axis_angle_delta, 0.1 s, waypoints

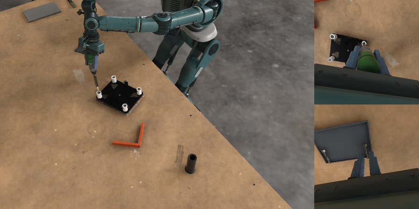R 478 -286 49, 0 1 -100, -79 -61 0, 13. L 676 163 269, 24 11 -96, 43 -90 0, 33. Base. Camera 987 1182 1256, -34 -52 -78, -83 55 0

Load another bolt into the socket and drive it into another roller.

right position: 0.0 0.0 -1.4; rotation: -0.61 -0.17 -0.77 0.4
left position: 0.0 0.0 -0.6; rotation: -0.93 -0.34 -0.10 0.3; gripper: 0.0
base: 0.0 0.0 0.0
